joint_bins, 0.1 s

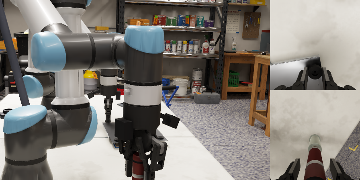R joints -67 -7 122 115 90 -95, 342 -737 180, 0 0 -100, 48 -88 0, 55. L joints 29 3 135 137 90 24, 330 115 59, 0 0 -100, 9 100 0, 26. Camera 232 -1391 485, 14 97 -19, 99 -13 4

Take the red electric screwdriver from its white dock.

128 128 128 128 128 128 45 128 128 128 128 128 128 48
